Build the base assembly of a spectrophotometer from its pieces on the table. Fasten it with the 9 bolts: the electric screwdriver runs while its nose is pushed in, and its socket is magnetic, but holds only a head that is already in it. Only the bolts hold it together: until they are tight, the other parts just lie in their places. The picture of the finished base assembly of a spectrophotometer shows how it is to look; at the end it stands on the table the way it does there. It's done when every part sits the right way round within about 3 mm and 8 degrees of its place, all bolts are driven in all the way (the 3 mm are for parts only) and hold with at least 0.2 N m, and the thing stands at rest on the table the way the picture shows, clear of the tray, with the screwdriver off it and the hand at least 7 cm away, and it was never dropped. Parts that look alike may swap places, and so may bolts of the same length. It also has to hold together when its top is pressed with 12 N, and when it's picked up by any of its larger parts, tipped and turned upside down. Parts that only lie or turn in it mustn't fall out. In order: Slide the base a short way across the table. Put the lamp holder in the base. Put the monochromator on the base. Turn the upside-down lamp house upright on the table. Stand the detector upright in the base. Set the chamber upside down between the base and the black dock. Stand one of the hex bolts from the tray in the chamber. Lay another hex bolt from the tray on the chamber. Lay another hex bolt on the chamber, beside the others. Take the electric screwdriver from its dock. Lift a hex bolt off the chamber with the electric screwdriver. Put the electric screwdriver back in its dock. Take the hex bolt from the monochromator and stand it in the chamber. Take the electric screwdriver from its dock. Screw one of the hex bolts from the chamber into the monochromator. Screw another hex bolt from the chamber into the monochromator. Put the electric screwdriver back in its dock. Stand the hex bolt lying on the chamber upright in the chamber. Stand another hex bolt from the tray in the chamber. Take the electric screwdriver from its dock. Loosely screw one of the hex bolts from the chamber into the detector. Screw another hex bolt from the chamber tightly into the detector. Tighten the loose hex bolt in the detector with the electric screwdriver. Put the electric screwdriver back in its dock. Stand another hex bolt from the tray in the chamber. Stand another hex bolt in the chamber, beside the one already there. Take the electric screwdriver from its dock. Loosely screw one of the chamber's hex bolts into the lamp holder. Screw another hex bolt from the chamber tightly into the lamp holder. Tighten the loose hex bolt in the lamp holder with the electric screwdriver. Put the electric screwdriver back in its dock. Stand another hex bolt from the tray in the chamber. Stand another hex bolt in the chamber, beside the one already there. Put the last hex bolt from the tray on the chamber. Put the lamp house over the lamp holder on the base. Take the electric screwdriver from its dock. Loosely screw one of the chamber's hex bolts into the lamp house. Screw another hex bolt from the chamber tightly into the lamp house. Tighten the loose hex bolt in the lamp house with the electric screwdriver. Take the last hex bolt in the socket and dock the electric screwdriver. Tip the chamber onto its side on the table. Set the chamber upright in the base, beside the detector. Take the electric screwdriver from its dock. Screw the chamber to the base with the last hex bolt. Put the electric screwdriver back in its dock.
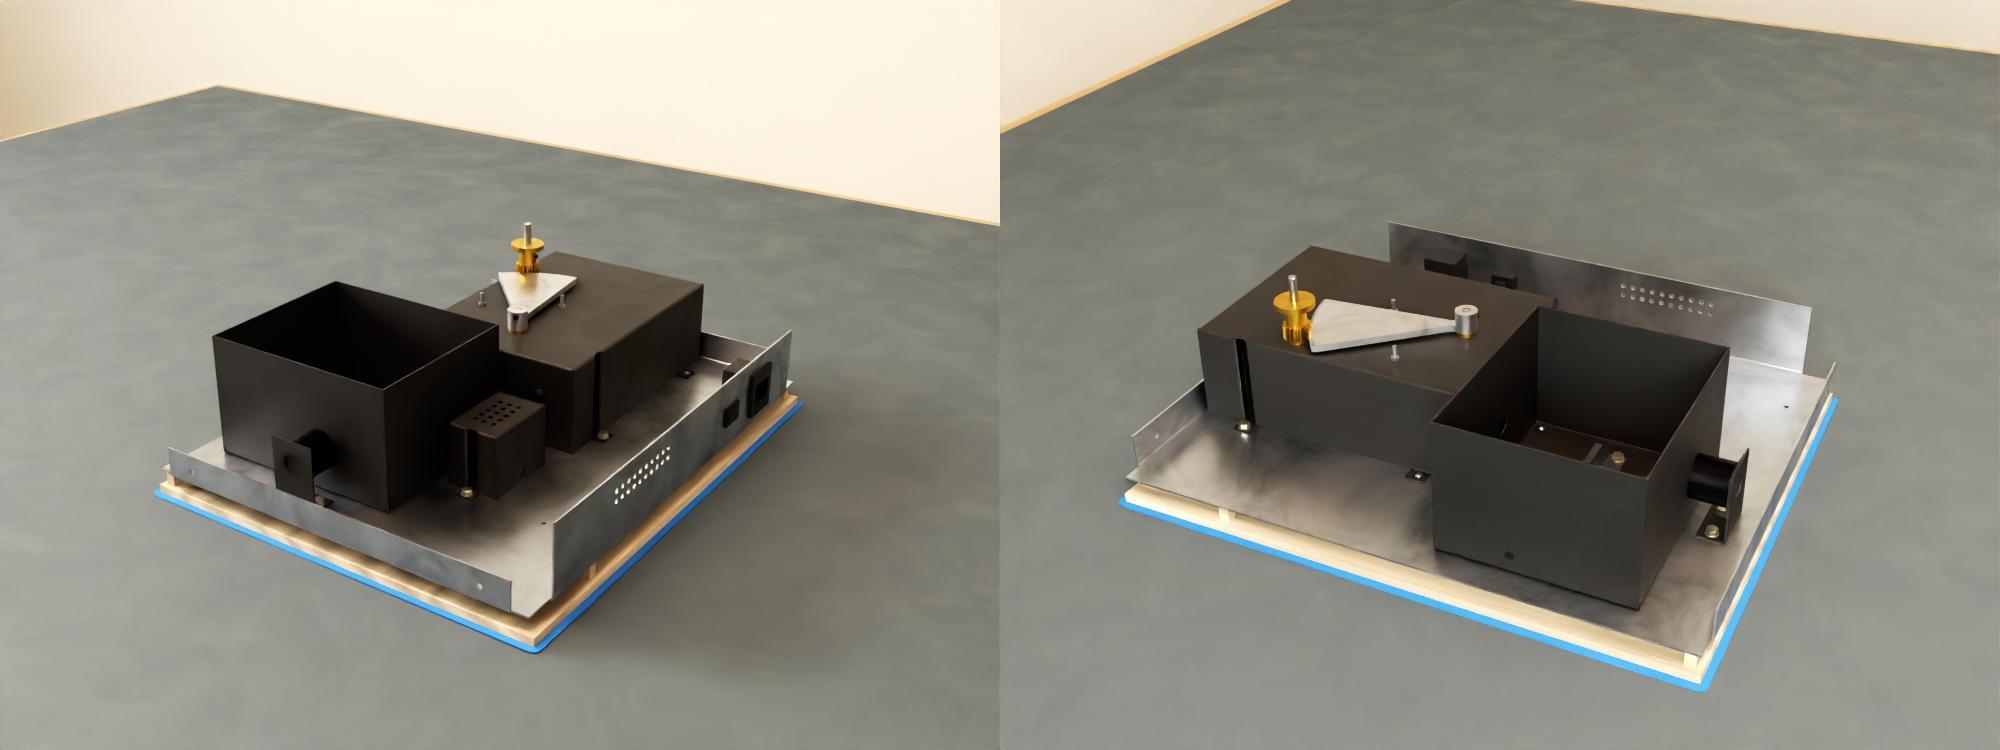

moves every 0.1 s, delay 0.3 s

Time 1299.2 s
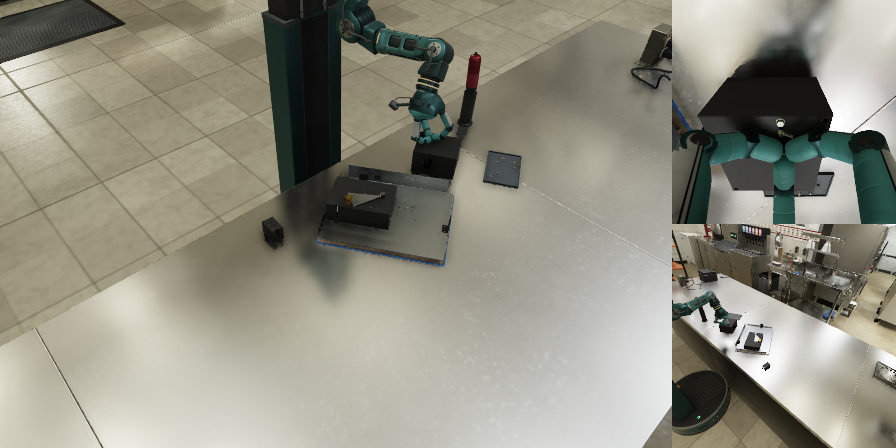C544 R567716558523597492574488566006t500488634i510506634m490506634e514655613

Ri502501501
Rt500498502
R500499500
R500494500
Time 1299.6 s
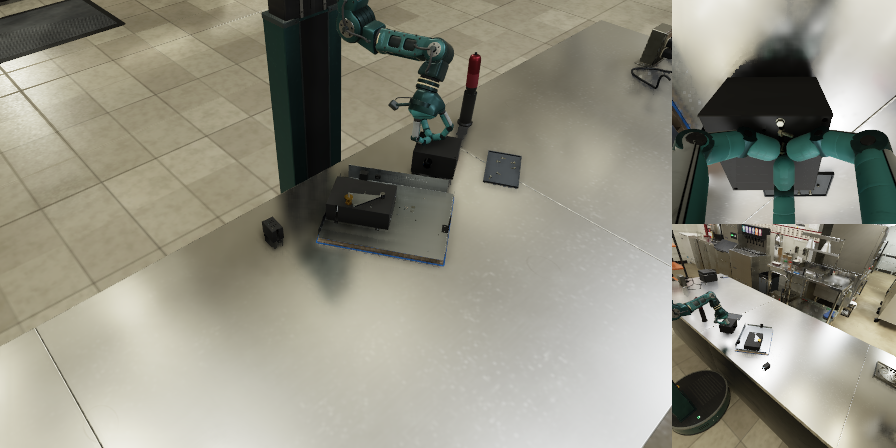C544 R567716558523597492574488566008t500487634i511506634m490506634e514655613

R498487501t500498502
R494480502t500500501i500500501m499501501
R494483502i501500501m498501502
R497492501m497501502
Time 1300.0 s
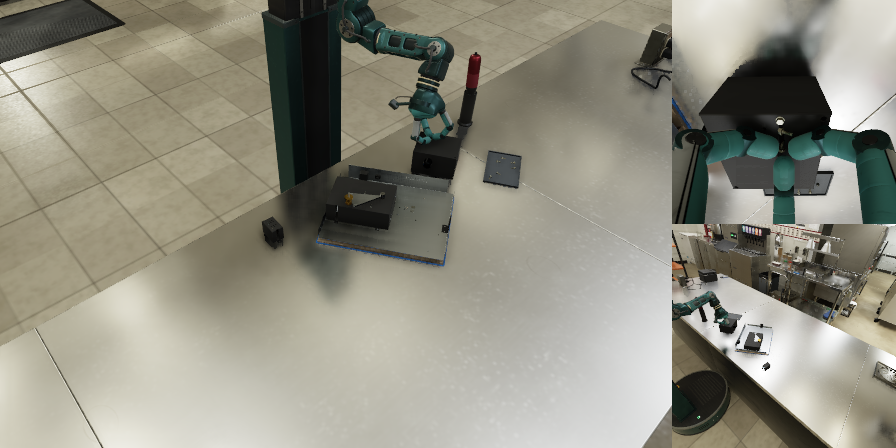C544 R567714558523597492574488566010t500485636i512507635m490506634e514655614

Ri501500501
R500500500
Rt500499500
hold
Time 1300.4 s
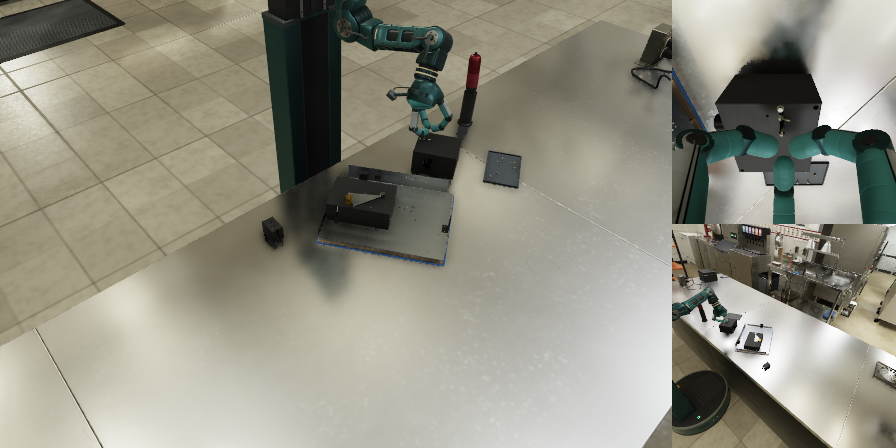C544 R565709558523597492574488566012t500485636i512507635m488507636e513655614

hold
hold
hold
hold
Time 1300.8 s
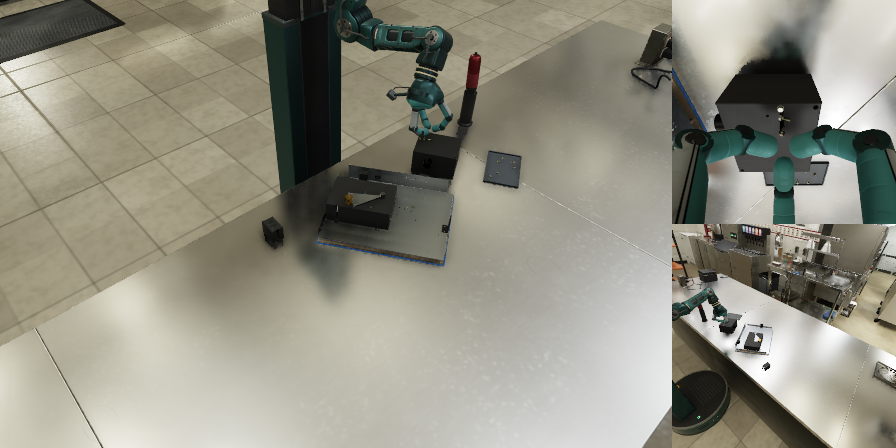C544 R565709558523597492574488566013t500484637i513507636m487507636e513655614

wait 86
R500501500
R501505500
R503509499t500501500
R504511499m500500501
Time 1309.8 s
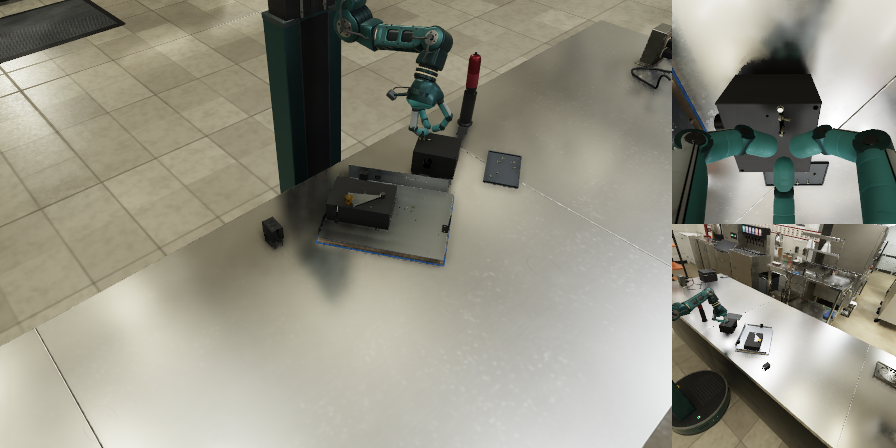C544 R565709558523597492574488566013t500484637i513507636m487507636e513655614

R503511499
R502509499
R502506499
hold
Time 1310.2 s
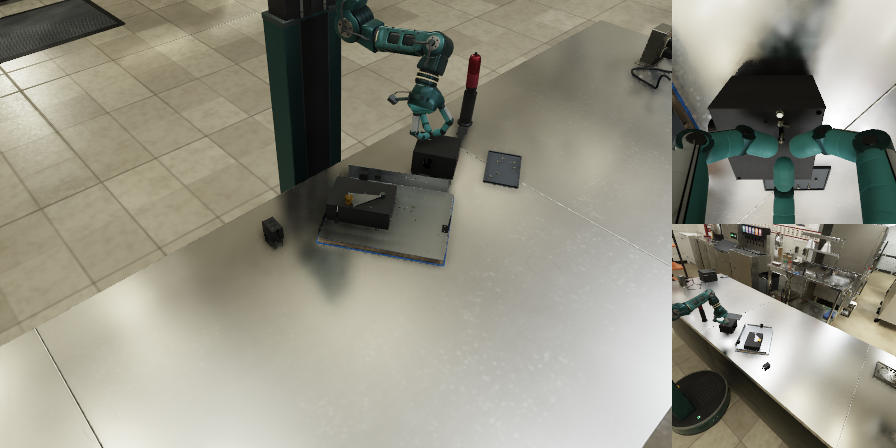C544 R567714558523597492574488566013t500485637i513507636m487507637e514655614

hold
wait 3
R500501500
R500503500
R500503500m501499499
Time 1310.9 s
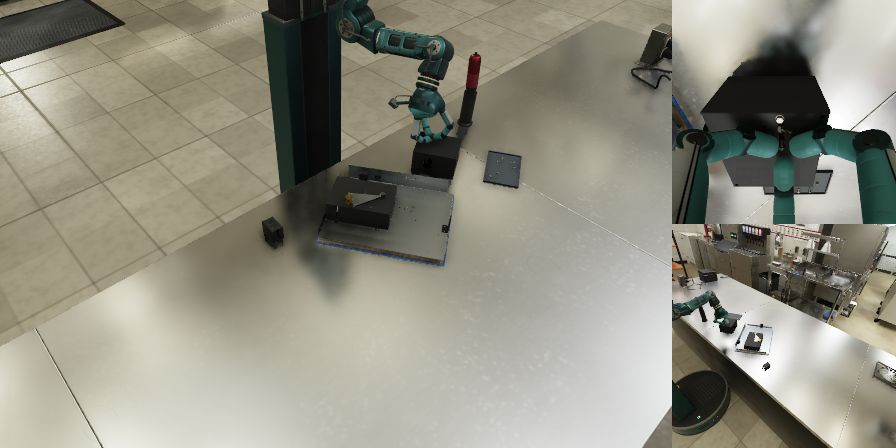C544 R567715558523597492574488566013t500485637i513507636m487507637e514655613

Rt500502498i497498498m504498497
Rt500504498i494497497m506496496
Rt500505497i494496496m506496496
R500501499i495497497m505497497
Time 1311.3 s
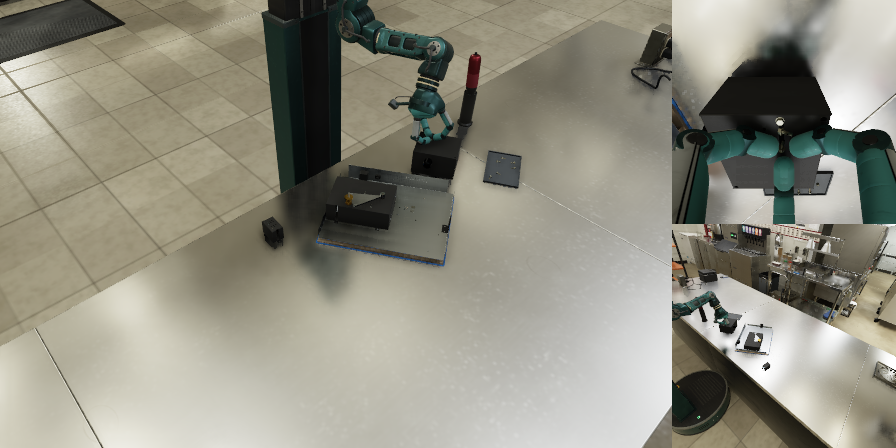C544 R567716558523597492574488566011t500486636i512507636m488507636e514655613

R500500499t500502499i498499499m502499499
R500500499t500500501i500500501m500500501
R500500499i501501502
R499500499m499500502
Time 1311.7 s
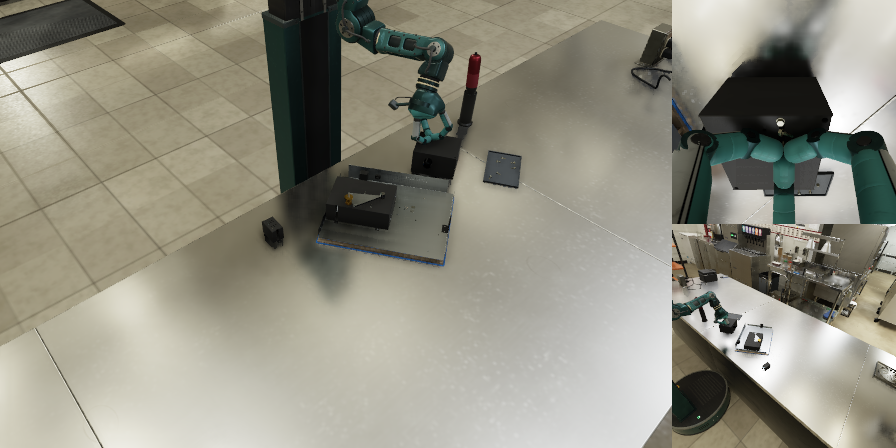C544 R567716558523597492574488566002t500490634i508504633m493504633e514655613

Rt500499501m498501501
Rt500498502i503501502m497502502
hold
hold
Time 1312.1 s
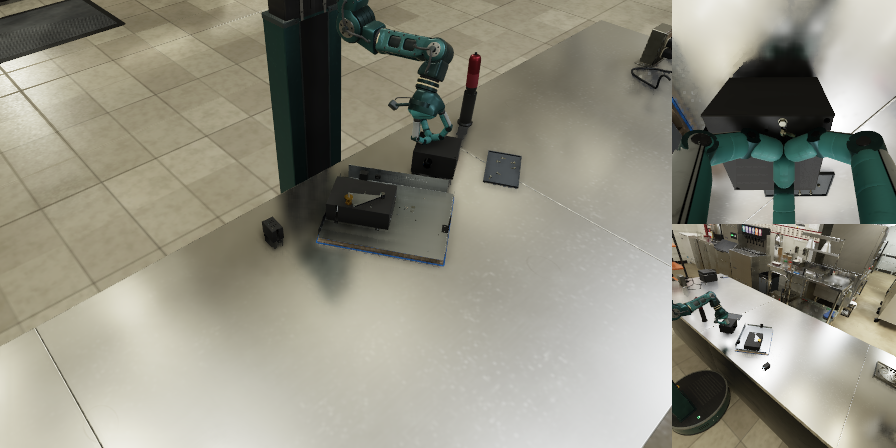C544 R567716557523597492574488566003t500489635i509505635m492505635e514655613

Rt500498501
Ri502501501
Rt500498501
Rt500498501
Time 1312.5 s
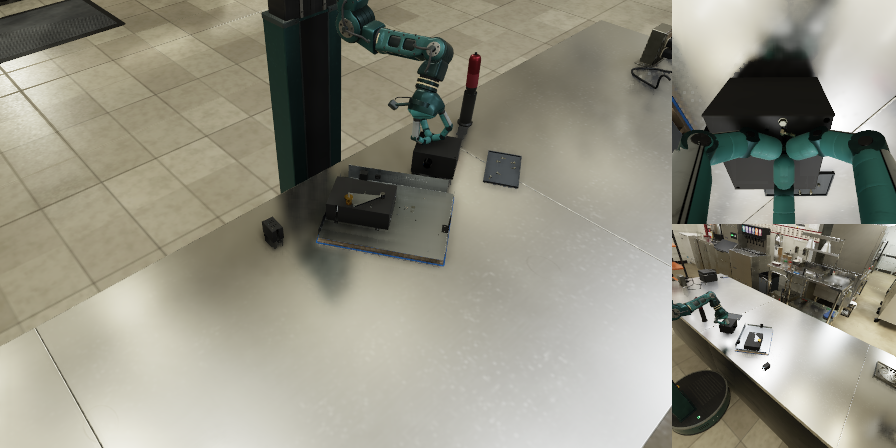C544 R567716557523597492574488566007t500489636i510506636m489506636e514655613

Rt500498502i502501502
Rt500498502
R500501499
hold
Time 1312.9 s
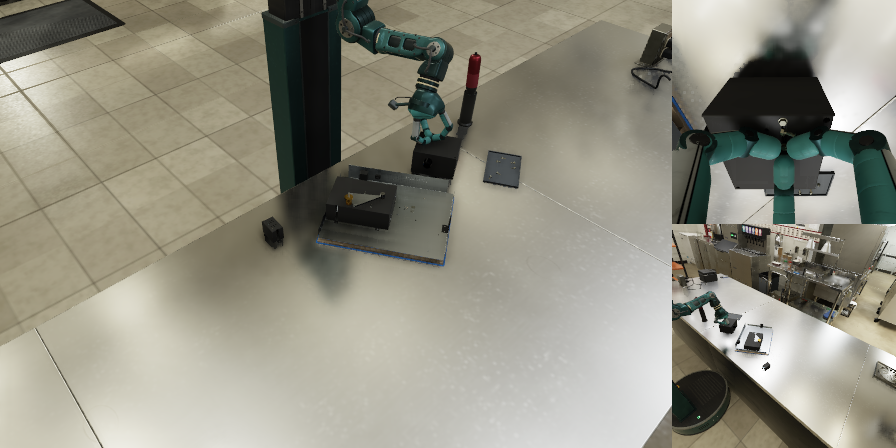C544 R567716557523597492574488566008t500488636i511506636m489506636e514655613

hold
hold
hold
Rt500497501i503502501m499501500
R500502500t500494501i505503501m497502500
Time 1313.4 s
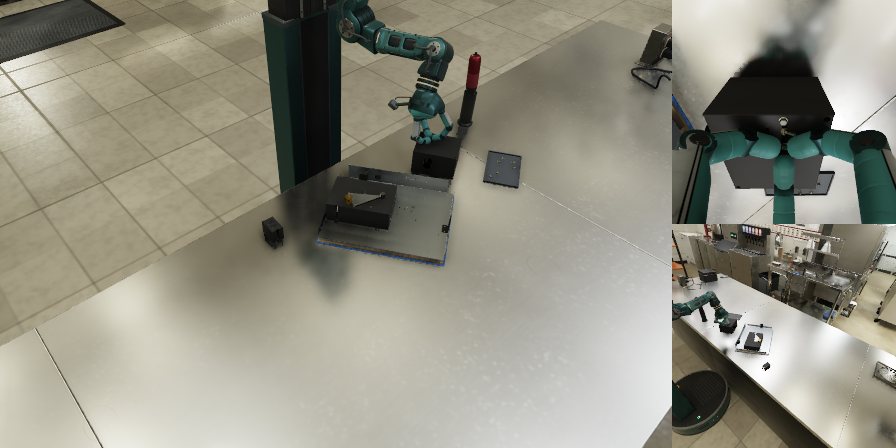C544 R567716557523597492574488566008t500487636i511506636m489506636e514655613

R501502501
R500499502t500494502i505503502
R500495501
R497487501t500498501i502501501
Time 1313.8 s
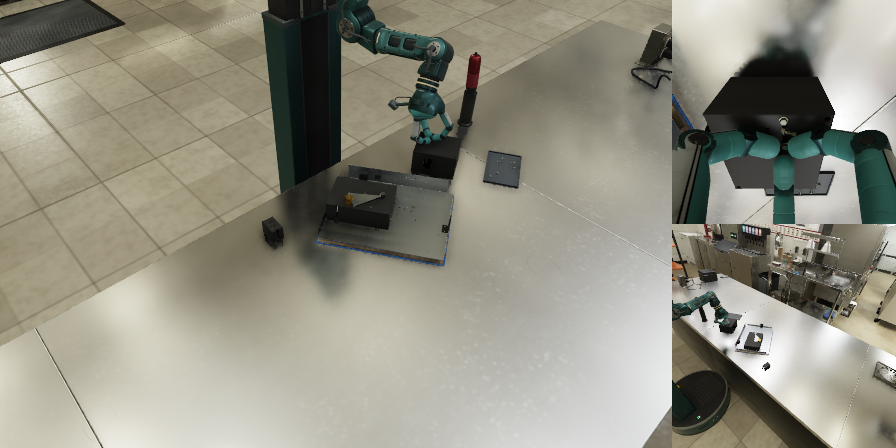C544 R567716557523597492574488566012t500485636i513507636m488507636e515655613

R495479502t500502499i498499499
R494483502t500503499
R497493501t500503499
hold
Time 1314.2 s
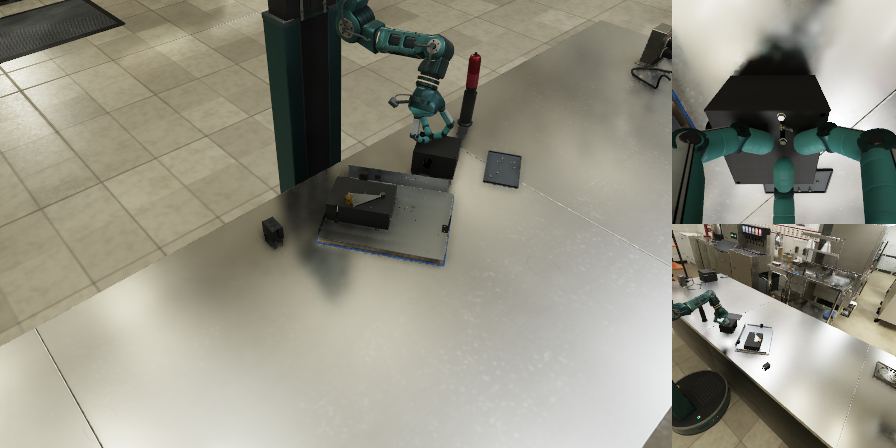C544 R566712558523597492574488566019t500480638i517510638m486508636e513655614

hold
hold
hold
hold
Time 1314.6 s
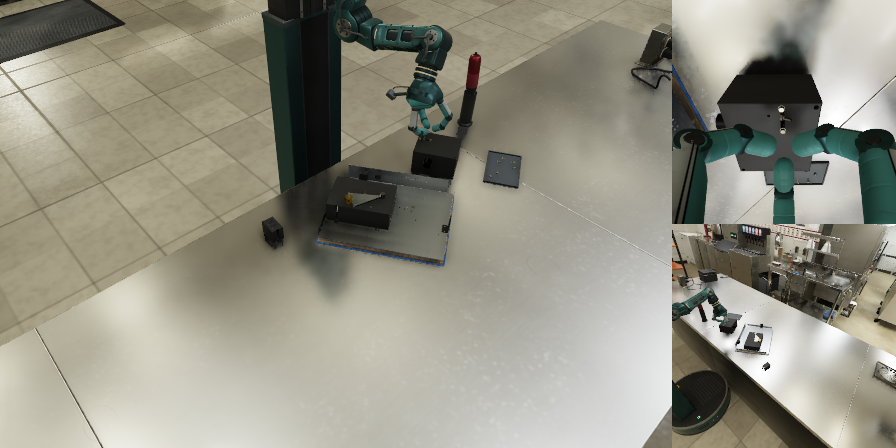C544 R565709558523597492574488566016t500484637i514508637m486508636e513655614

hold
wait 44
R500498500
R500495500
R500491500
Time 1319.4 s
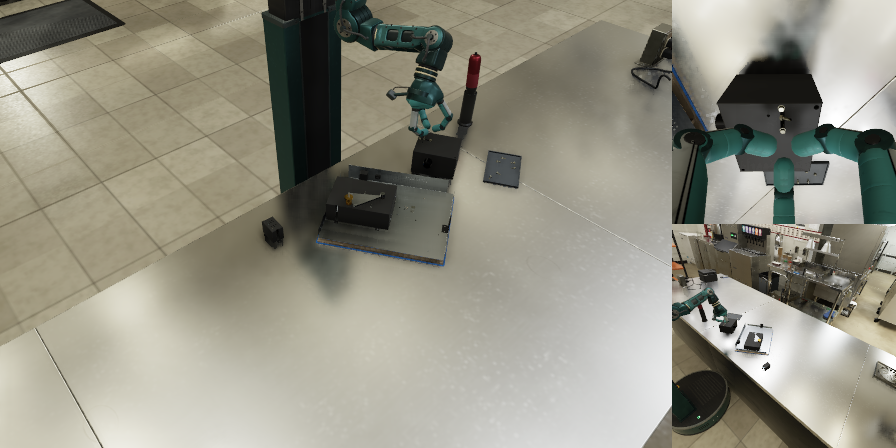C544 R565709558523597492574488566016t500484637i514508637m486508636e513655614

R500488500
R500488500
hold
hold
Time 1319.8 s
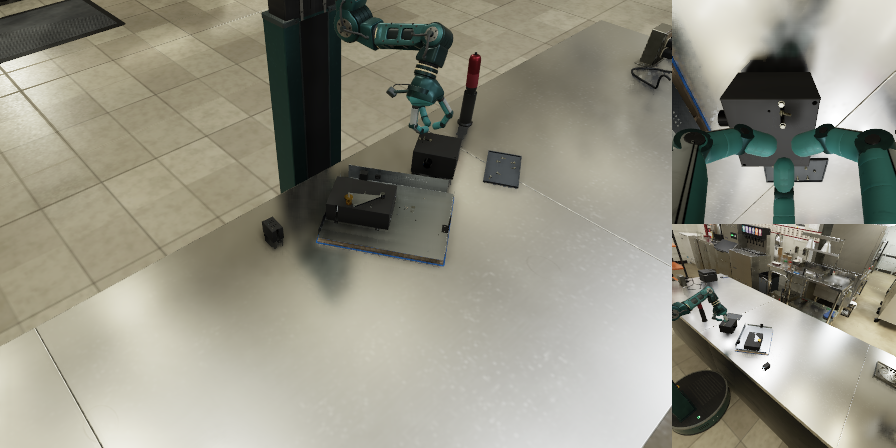C544 R565705558523597492574488566016t500484637i514508637m486508636e513655614

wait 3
Rt500496504i503502504m496502504
Rt500480513i518510514m482511514
Rt500456518i540523518m460523519
Rt500444512i551530512m448530512
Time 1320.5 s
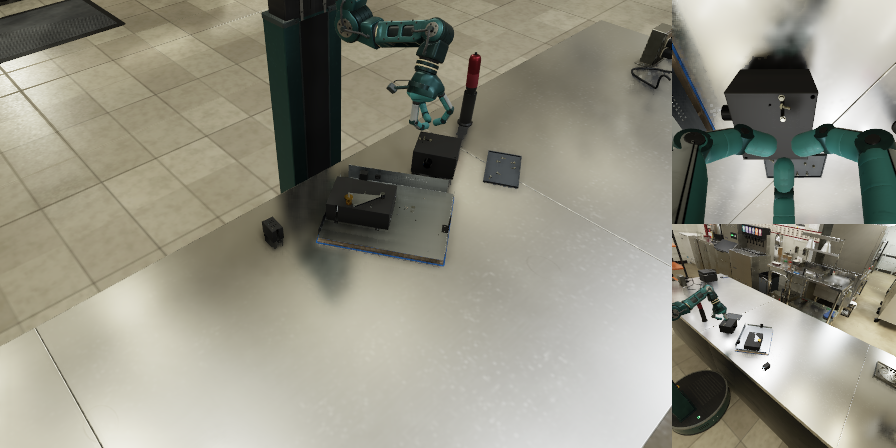C544 R565704558523597492574488566016t500484637i514508637m486508636e513655614

Rt500454503i539523503m461523503
Rt500472498i524514497m476514497
Rt500488498m490506497
hold
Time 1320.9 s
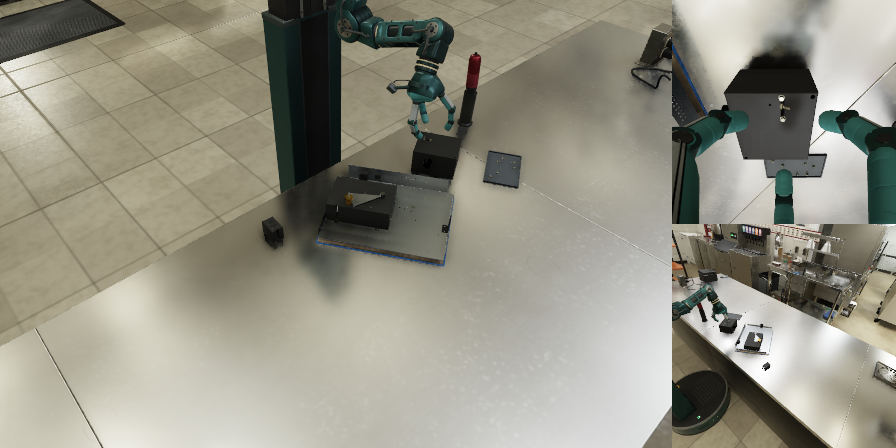C544 R565704558523597492574488566115t500434655i557533656m443533656e513655614

hold
hold
hold
hold
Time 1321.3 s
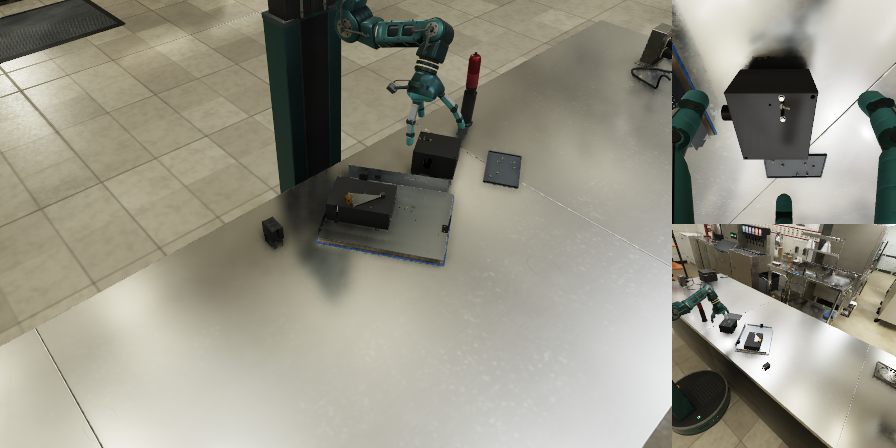C544 R565704558523597492574488566148t500416653i572542653m428542653e513655614

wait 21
R503497502500497500500t500505500i496498500m504498500
R507491506500493500500t500508502i490494503m510494503
R513484513499487501500t500516503i480488505m521488505
R518478519499480501500t500526504i466481504m534480504
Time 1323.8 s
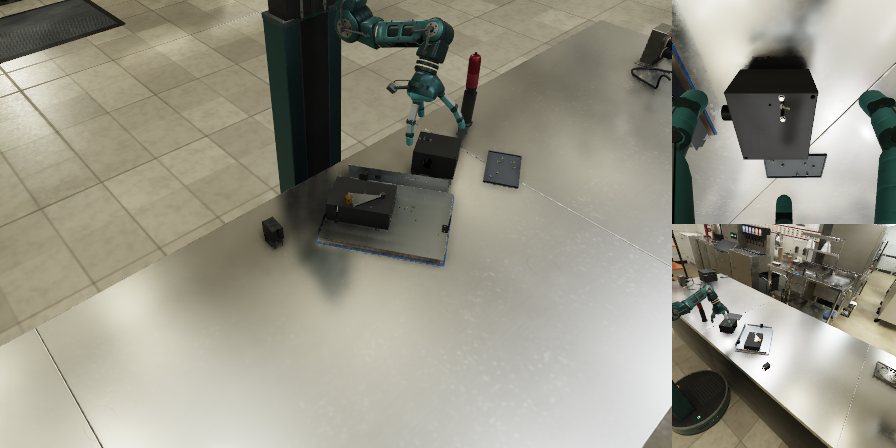C544 R565704558523597492574488566148t500415653i572542653m427542652e513655614

R523473524499476501500t500523502i471483501m530483501
R525470527498474501500t500523499i471483496m529483496
R526469528498472501500t500513497i483490494m517490494
R526470528499472501500t500533488i471484483m528484483
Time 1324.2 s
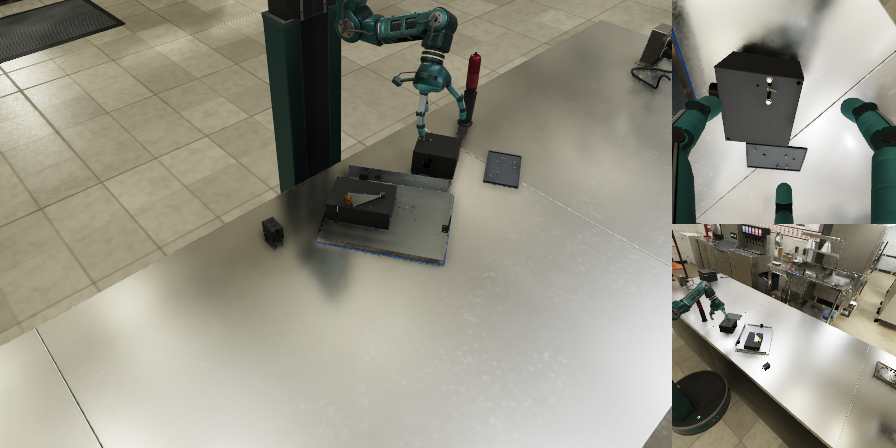C544 R572696565523597497557490582097t500438657i547527658m453527657e515655614

R525470528500472501500t500526490i482490488m518490488
R525470528499472501500t500504499i510506502m490506502
R524471530499471502500t500488504i521512508m479512508
R523473532498470503500
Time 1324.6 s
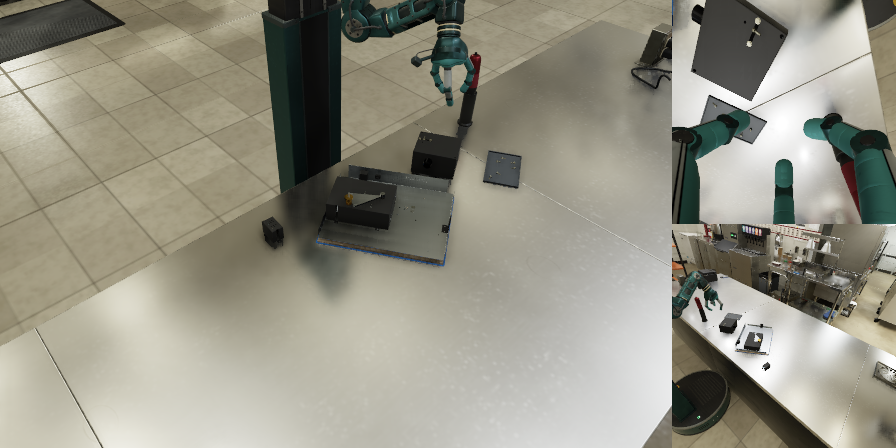C544 R583683577521598503520493598030t500468651i516509647m484509647e520654613

R522476534497469503500m491505502
R520481535496469505500
R518488534495470506500
R516494531494472506500
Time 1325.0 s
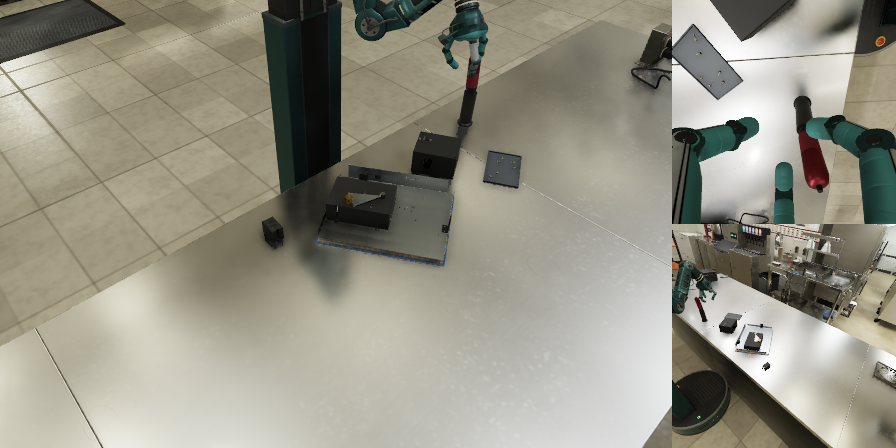C544 R593671590514599508476496597057t500463652i532518652m468518652e530652614

R513498526494477505500
R509500520496482503500
R505501512498489502500
R502500505
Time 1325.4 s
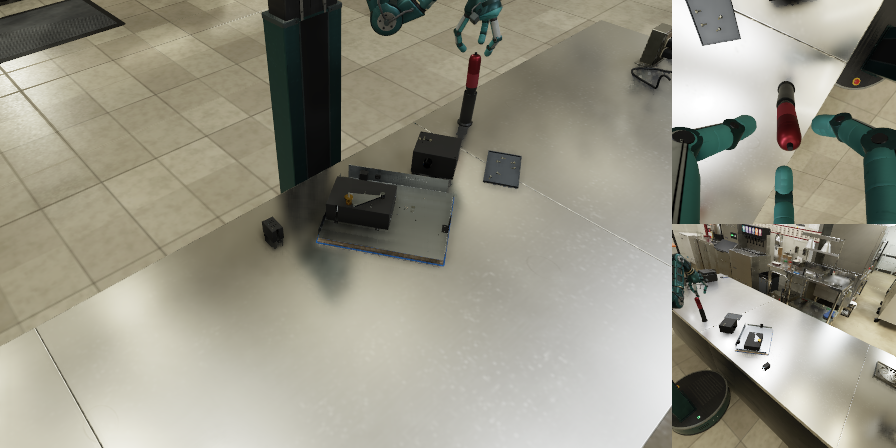C544 R601666603503600503437499578060t500462652i533519652m467519652e538650618

R500500501500499500500
hold
hold
hold
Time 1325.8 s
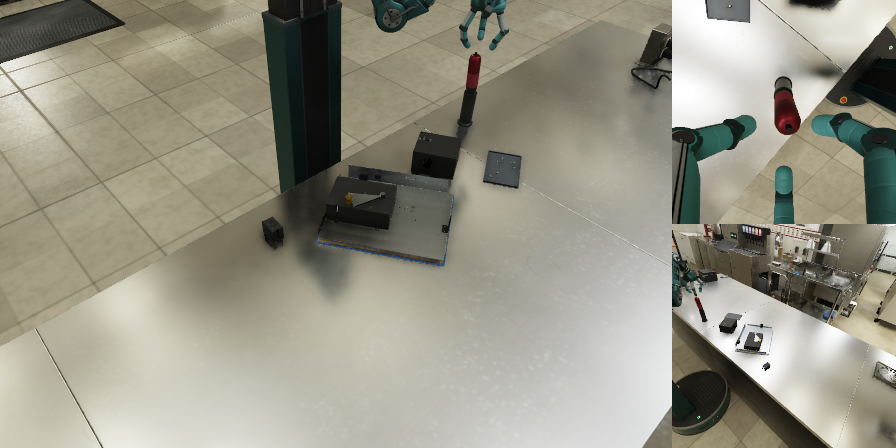C544 R603666608499600500427500569060t500462652i533519652m467519652e539650619

hold
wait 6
R500504501499500499500
R499513502497500498500
R497524503495500497500
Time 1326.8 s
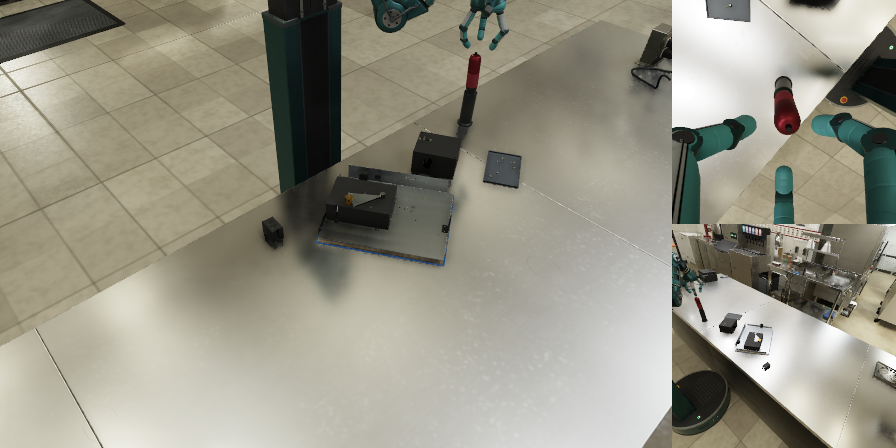C544 R603666608500600500427500569060t500462652i533519652m467519652e539650619

R497535503495500496500
R498542501496500497500
R501545498
R502541497
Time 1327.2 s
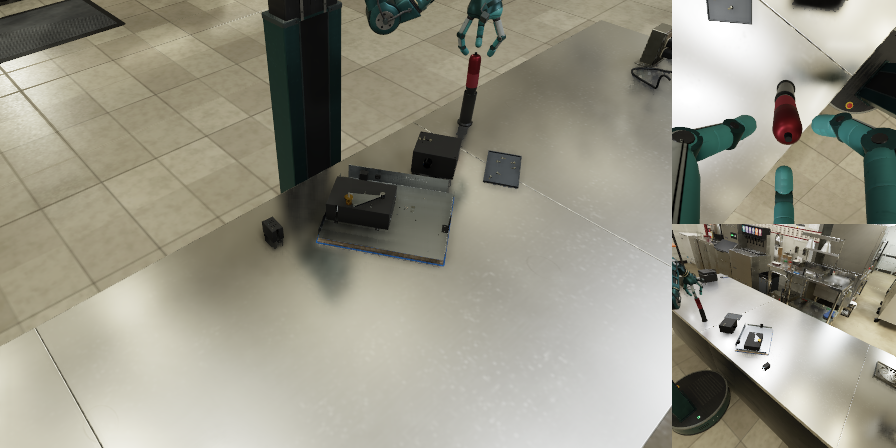C544 R602676609503600494427507568060t500462652i533519652m467519652e531652620

R502534497
R501525498
R500516499
R500509499
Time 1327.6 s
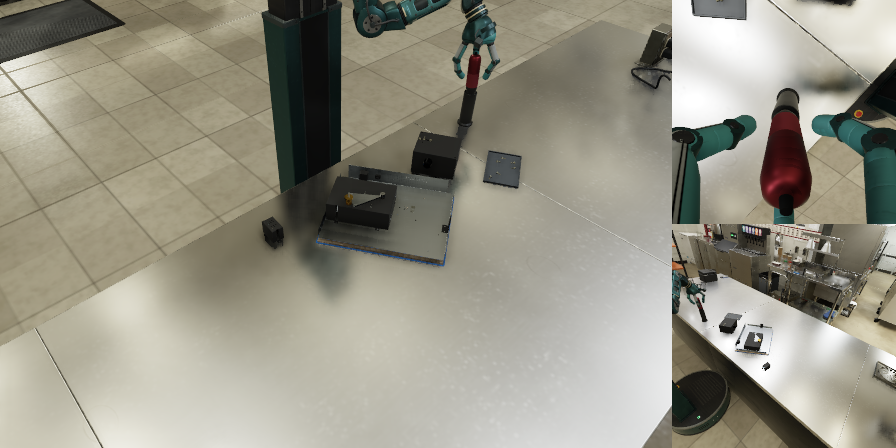C544 R603693608504600492427508568060t500462652i533519652m467519652e524654619

hold
hold
hold
hold
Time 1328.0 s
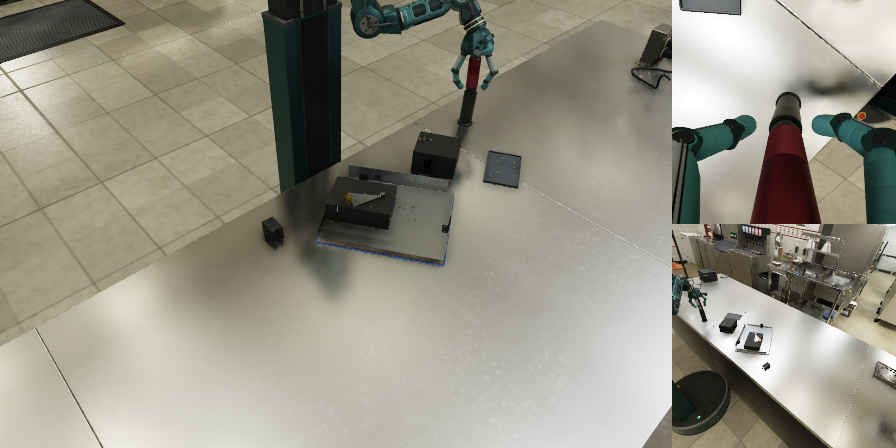C544 R603698607505600492428509568060t500462652i533519652m467519652e523654619

hold
R500500501
R500501500
R500502500
R500502500
R500502500
R500503500
hold
